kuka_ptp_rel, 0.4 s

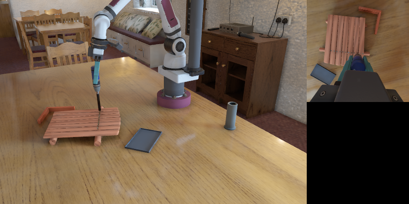R joints 0 14 114 -18 48 12, 384 -14 184, 18 -6 -98, -35 -94 0, 30. Camera 664 1038 550, -43 -81 -41, -88 47 -1

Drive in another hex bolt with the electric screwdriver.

PTP_REL {A1 -0.07, A2 0.73, A3 0.58, A4 0.26, A5 -1.52, A6 0.72}
GRIP(20.4)
